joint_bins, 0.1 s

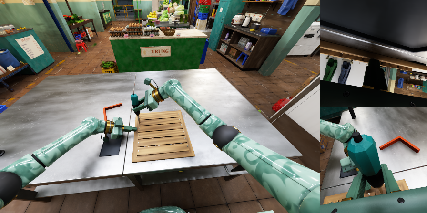R joints 59 7 -42 71 104 -80 -30, 572 79 165, 3 86 -52, 100 -4 0, 32. L joints 47 39 -57 81 127 -55 117, 526 107 30, 15 -86 -49, 99 17 0, 0. Torso joints 283. Base. Head -6 45. Camera 169 -8 561, 70 -7 -71, -10 -100 0

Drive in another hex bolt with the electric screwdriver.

129 129 128 132 128 127 132 55 128 128 128 128 128 128 128 0 128 128 128 128 128 128
